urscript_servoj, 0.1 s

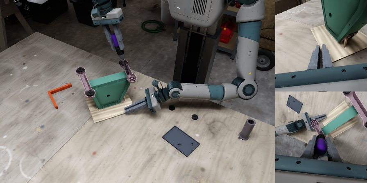R joints 95 49 -85 117 -75 82 -122, 515 -167 334, -4 28 -96, 16 -94 -28, 32. L joints 23 22 -58 101 -160 33 12, 582 -79 22, 56 -69 -46, -78 -63 0, 8. Torso joints 755. Base. Camera 1266 411 976, -61 -38 -70, -53 84 0
servoj([1.6520, 0.8611, -1.4783, 2.0367, -1.3054, 1.4299, -2.1262]) # right
rq_move(191) # right
servoj([0.3987, 0.3790, -1.0083, 1.7563, -2.7911, 0.5699, 0.2099]) # left
rq_move(239) # left
set_torso([0.755])
set_base([0.000, 0.000, 0.0000])

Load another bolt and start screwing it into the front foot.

servoj([1.6332, 0.8817, -1.4715, 2.0096, -1.2827, 1.4218, -2.1742]) # right
rq_move(209) # right
servoj([0.4080, 0.3659, -1.0295, 1.7143, -2.7866, 0.6196, 0.2058]) # left
rq_move(237) # left
set_torso([0.753])
